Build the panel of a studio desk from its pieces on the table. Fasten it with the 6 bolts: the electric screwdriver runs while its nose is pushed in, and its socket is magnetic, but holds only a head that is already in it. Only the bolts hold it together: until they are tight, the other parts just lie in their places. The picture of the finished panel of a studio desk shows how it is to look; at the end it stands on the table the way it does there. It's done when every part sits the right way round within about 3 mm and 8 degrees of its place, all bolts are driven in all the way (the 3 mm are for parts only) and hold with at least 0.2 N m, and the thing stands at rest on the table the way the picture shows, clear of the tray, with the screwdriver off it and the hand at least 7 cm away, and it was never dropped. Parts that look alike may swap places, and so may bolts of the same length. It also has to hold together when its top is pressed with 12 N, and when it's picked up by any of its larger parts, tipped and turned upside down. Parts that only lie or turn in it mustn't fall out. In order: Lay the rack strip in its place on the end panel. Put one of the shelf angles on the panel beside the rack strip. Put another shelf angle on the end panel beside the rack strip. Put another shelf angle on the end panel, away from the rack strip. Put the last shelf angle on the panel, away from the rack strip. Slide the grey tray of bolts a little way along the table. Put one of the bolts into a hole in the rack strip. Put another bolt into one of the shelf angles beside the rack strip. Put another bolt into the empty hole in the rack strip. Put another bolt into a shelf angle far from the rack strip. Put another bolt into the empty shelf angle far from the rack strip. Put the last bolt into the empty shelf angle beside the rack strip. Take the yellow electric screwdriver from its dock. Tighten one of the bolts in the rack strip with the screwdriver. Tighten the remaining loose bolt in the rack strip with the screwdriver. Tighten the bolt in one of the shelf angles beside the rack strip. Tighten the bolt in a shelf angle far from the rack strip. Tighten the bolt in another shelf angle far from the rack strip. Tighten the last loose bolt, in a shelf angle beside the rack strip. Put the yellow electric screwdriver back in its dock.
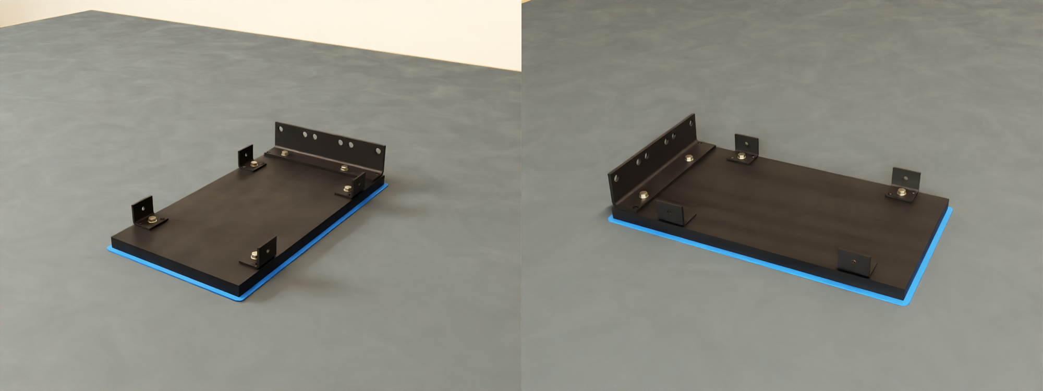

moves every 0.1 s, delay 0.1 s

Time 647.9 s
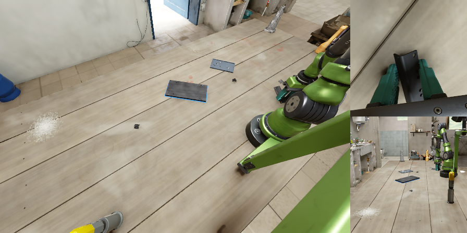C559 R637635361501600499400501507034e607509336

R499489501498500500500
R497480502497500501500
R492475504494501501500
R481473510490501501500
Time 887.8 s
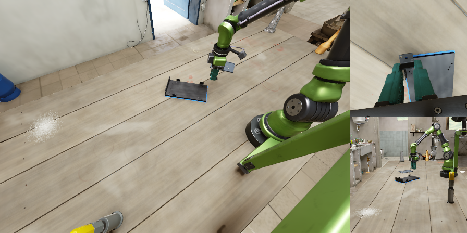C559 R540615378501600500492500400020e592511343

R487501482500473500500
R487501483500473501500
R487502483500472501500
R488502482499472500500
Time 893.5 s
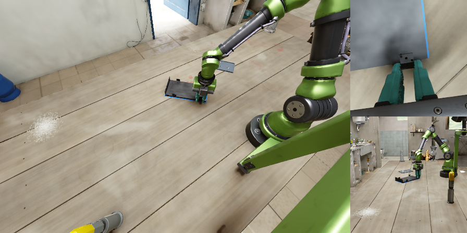C559 R525630354500600502598500482020e581520354

hold
R500500500
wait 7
R500501500
R500502500
R500502500
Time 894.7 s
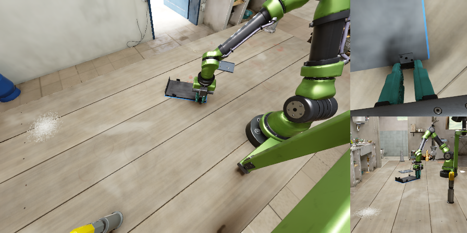C559 R525631354500600502598500482020e581520354

hold
R500502500
hold
R500502501
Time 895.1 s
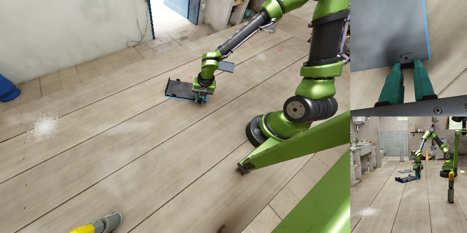C559 R524631354500600502598500482020e581520355

hold
R500501501
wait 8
R500500500
R500499500500500500515
R500499500500500500508
hold
hold
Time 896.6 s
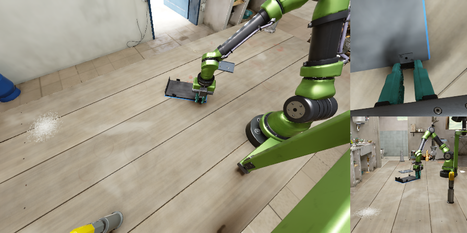C559 R524631354500600501598500482020e581520355

hold
hold
hold
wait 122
R500498500
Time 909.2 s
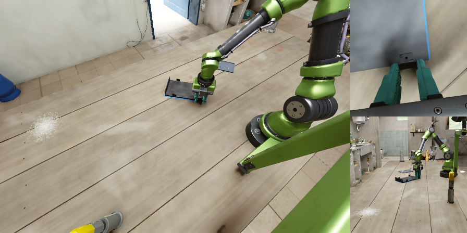C559 R524631354500600501598500482028e581520355

R500494500
R500491500
R499490500
R499489502
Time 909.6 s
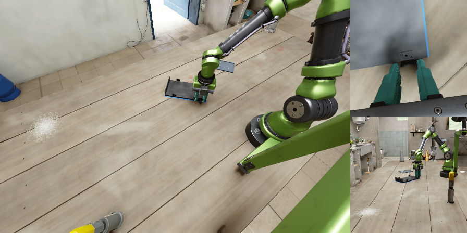C559 R524629354500600501598500482028e582519354

R500489504500500500486
R502488513500501500500
R504487525
R506486535500502500500
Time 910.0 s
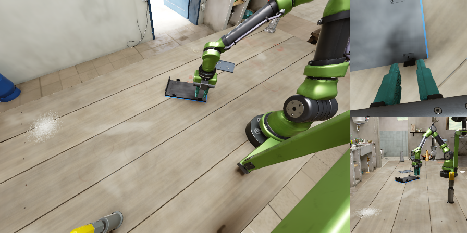C559 R525623358500600502598500482021e585517352

R508486542500502500500e515505509
R512488546500502500500
R517491547500502500500
R521494546500503500500
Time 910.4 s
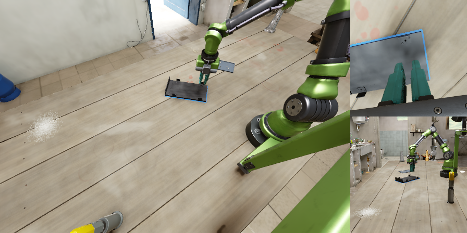C559 R529618377500600501598500479014e591519355

R522498545500503500500
R522499544500503500500
R521498545
R519499546500502500500
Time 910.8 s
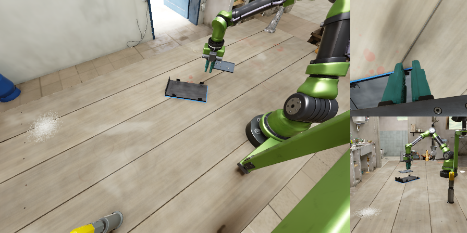C559 R538616397500600500597501475014e597522359

R518501547500503500500
R517503547500503500500
R517505547500502500500
R516509546500502500500
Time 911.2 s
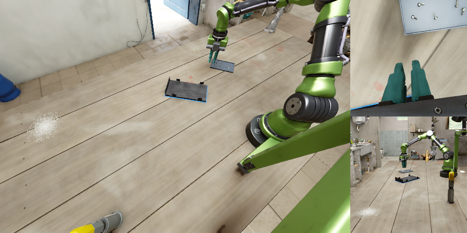C559 R546617417499600500596500471014e598529366

R514514544501502500500e497529521
R513517539501502500500
R512517533500502500500
R508515523
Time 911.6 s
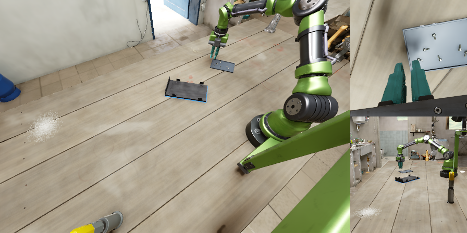C559 R552623436500600499595500468014e597542375

R505513512501501500500
R502510505
R501506502
R500503501
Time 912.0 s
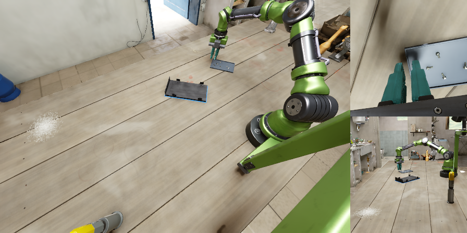C559 R554628441499600500594500467014e595548379

hold
hold
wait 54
R500501500
R500504500
